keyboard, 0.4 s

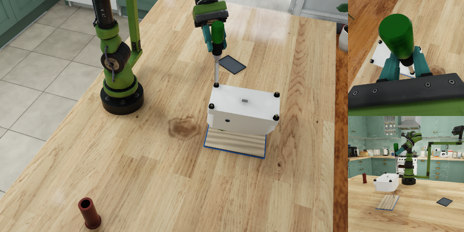R 127 546 775, 20 58 -79, -98 9 -18, 30. Camera 904, 0 74 67, 100 0 0

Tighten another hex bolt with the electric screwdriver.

> f6 x30
